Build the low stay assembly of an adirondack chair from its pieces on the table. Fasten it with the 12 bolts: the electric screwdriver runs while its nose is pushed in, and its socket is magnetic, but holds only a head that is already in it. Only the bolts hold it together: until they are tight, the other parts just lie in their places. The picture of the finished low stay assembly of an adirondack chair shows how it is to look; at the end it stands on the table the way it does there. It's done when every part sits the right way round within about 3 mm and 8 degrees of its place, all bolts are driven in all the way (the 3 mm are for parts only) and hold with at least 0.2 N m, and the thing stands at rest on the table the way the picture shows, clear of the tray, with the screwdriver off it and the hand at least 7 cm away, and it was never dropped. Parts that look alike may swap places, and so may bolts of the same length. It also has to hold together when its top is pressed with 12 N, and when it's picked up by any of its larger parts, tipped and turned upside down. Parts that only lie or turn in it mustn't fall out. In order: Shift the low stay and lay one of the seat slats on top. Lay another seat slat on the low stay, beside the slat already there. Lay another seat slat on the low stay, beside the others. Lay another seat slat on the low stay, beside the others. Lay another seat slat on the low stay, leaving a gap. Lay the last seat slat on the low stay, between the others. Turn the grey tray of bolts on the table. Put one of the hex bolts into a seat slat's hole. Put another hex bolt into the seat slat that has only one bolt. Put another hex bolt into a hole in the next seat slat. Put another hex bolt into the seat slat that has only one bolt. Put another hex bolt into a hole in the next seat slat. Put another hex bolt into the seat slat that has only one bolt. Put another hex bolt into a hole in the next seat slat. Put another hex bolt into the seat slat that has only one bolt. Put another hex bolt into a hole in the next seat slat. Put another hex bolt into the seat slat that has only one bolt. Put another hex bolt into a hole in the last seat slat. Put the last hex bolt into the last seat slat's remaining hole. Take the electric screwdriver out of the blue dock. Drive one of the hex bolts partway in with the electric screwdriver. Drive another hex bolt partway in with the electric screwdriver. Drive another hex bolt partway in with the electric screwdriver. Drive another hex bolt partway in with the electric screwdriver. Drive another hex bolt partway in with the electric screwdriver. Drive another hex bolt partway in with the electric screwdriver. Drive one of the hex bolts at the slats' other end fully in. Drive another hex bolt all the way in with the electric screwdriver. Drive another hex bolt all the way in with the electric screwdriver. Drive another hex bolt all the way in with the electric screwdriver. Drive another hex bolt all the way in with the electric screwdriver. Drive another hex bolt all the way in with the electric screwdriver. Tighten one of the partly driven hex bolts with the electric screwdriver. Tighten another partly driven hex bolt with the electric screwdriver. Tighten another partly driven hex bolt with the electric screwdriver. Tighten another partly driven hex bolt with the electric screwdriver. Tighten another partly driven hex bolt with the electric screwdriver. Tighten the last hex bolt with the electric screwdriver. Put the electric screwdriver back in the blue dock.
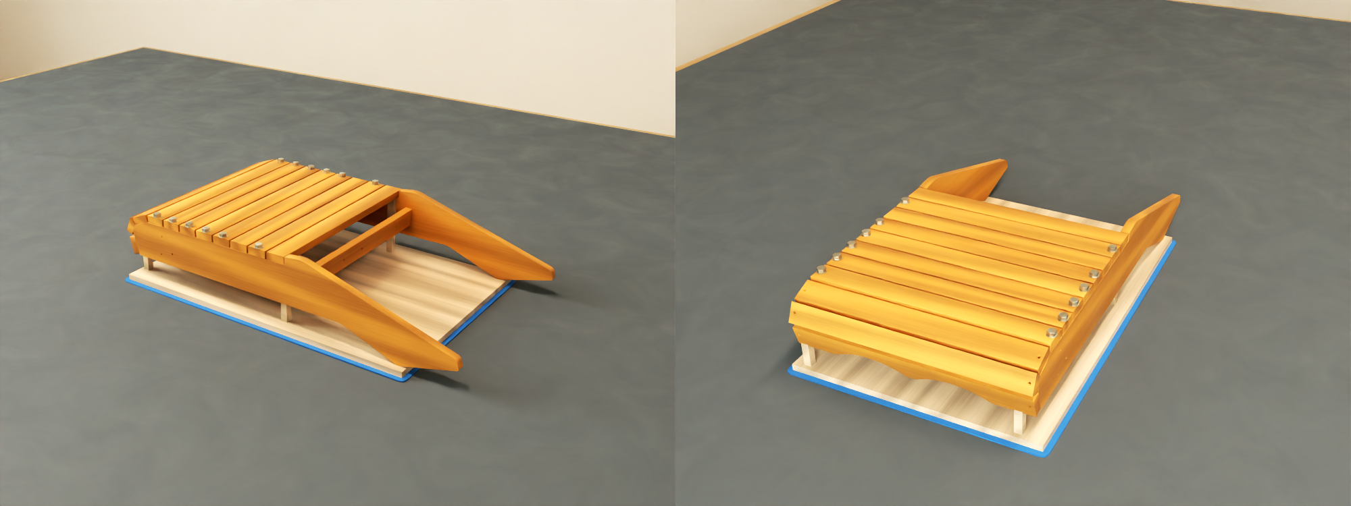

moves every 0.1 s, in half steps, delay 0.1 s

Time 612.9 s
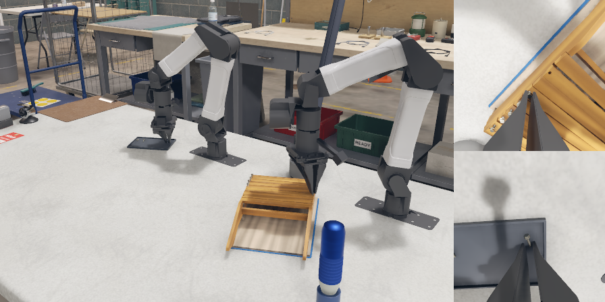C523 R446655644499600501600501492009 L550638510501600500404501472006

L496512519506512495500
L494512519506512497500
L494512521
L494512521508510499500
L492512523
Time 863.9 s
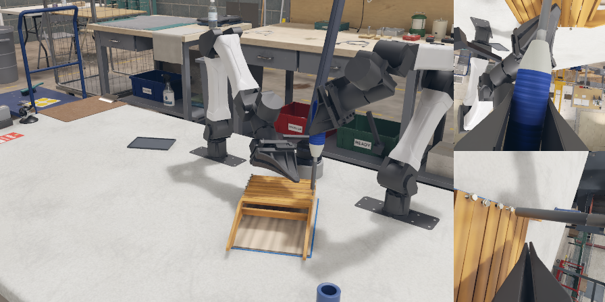C523 R540629511520549415525414456002 L548599513426548547446498416037

L481486494505502506500
L481488496505502506500
L483486496505502506500
L486484497
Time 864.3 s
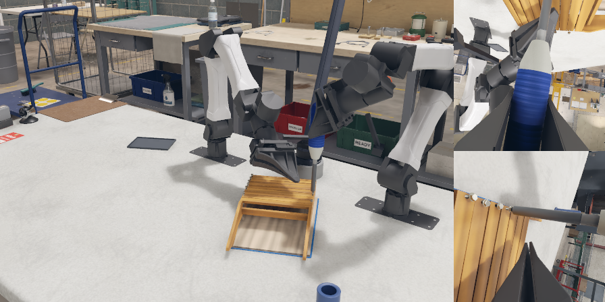C523 R540629511520549415525414456002 L547601512426549547447501415037

L488482497501502508500
hold
hold
hold
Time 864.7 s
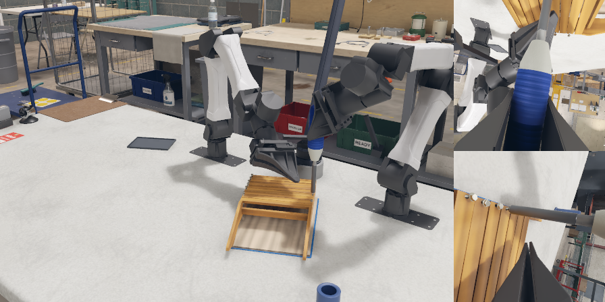C523 R540629511520549415525414456002 L547602512427549548447503415037

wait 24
L492484501501502508500
L494490501500502504500
L496494498500502502500
L498500498500500500500
L500506498502500496500
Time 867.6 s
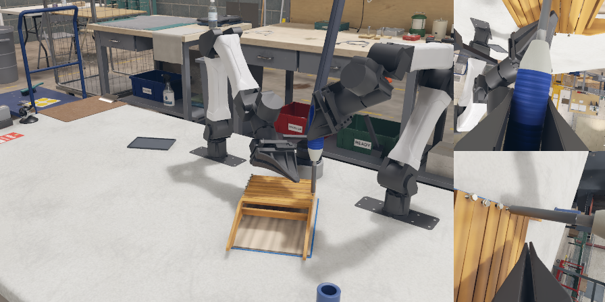C523 R540629511520549415525414456002 L547602512427549548447503415037

L504510498501498492500
L504512498
hold
hold
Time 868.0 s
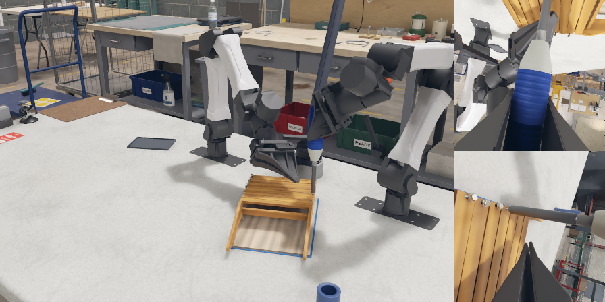C523 R540629511520549415525414456002 L546602512428550548447503416037

hold
hold
hold
hold
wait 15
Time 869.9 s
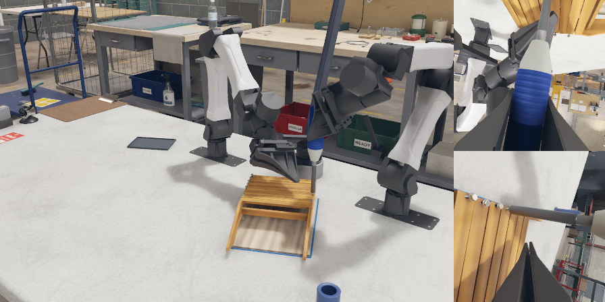C523 R540629511520549415525414456002 L546602512428550548447503416037

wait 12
L506510497499498494500
L508512497499498492500
L508520495501498488500
L507528493503498486500
L507532493504496481500
L509536493504496479500
L511538493
L511538493502496480500
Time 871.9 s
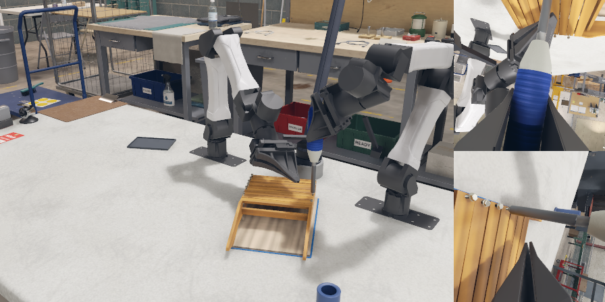C523 R540629511520549415525414456002 L546603511428550548447505416037

hold
L513536493
L513534493
L513534493
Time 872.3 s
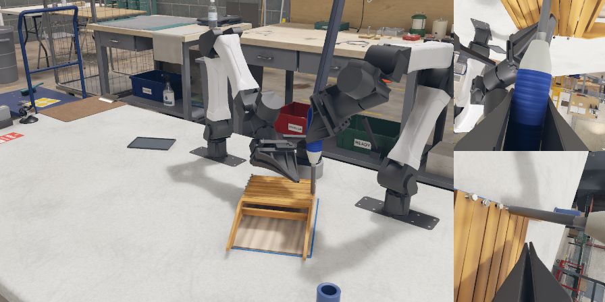C523 R540629511520549415525414456002 L546603511429551549447506416037

hold
hold
L513534493500496482500
hold
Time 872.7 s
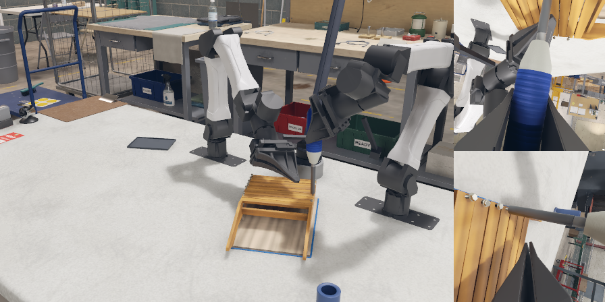C523 R540629511520549415525414456002 L546603511429551549447506416037

hold
L513532493500496482500
hold
L512526495501496486500
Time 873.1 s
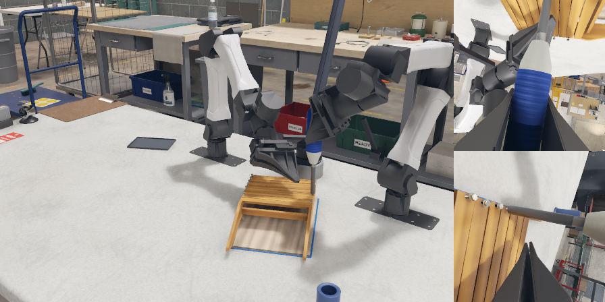C523 R540629511520549415525414456002 L545604511429551549447507416037

L510506501498498496500
L507488505497500506500
L503476508495502511500
L499472508495502513500
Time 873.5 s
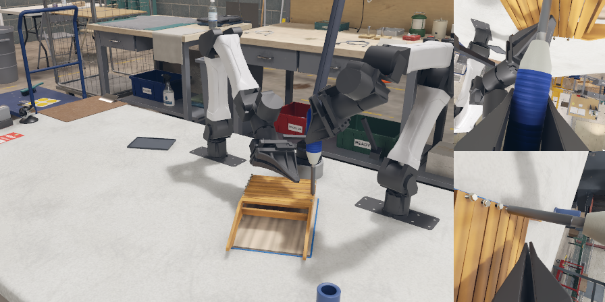C523 R540629511520549415525414456002 L546603511428550549447506416037

L497476506497504512500
hold
hold
hold
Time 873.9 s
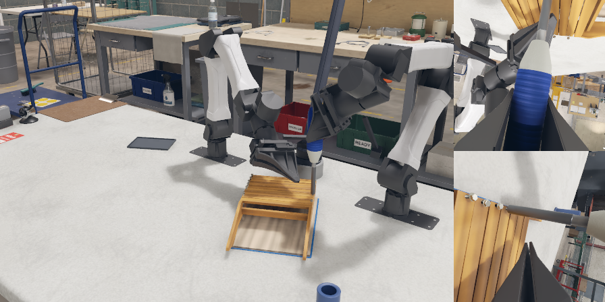C523 R540629511520549415525414456002 L546602511428550548447505416037

hold
hold
hold
hold
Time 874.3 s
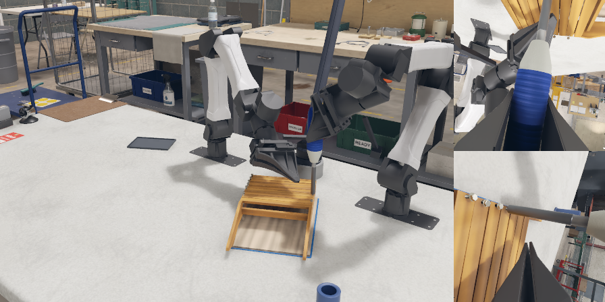C523 R540629511520549415525414456002 L546602511428550548447505416037

hold
hold
hold
hold
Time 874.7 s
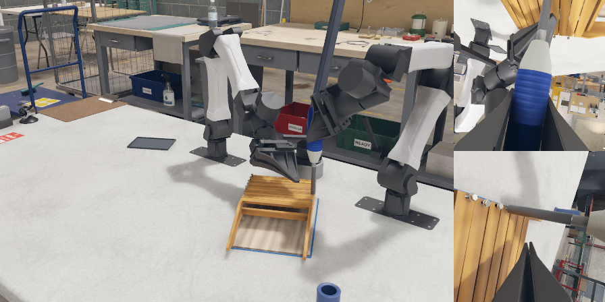C523 R540629511520549415525414456002 L546602511428550548447505416037

hold
hold
hold
hold
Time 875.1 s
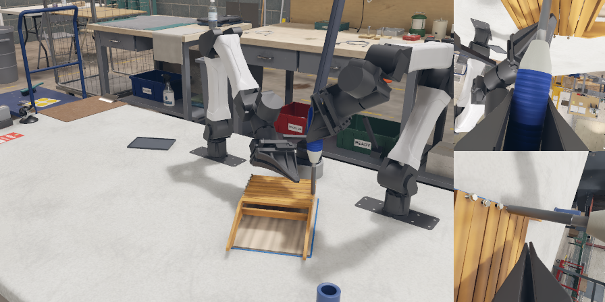C523 R540629511520549415525414456002 L546602511428550548447505416037

hold
hold
hold
hold
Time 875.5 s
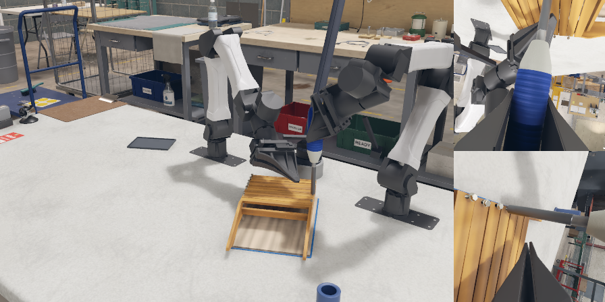C523 R540629511520549415525414456002 L546602511428550548447505416037

hold
hold
hold
hold
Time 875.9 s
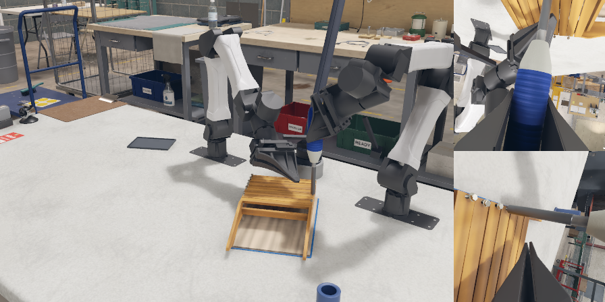C523 R540629511520549415525414456002 L546602511428550548447505416037

hold
hold
hold
hold
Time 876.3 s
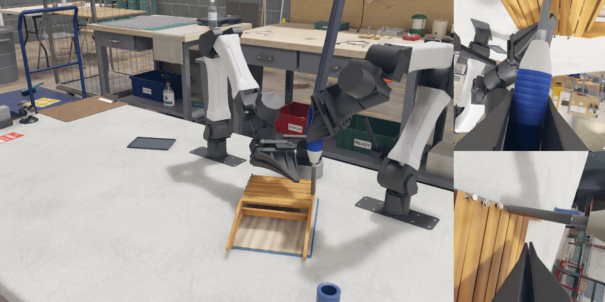C523 R540629511520549415525414456002 L546602511428550548447505416037

hold
hold
hold
hold
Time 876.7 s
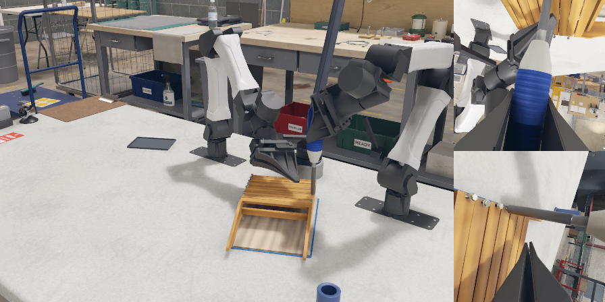C523 R540629511520549415525414456002 L546602511428550548447505416037

hold
hold
hold
hold
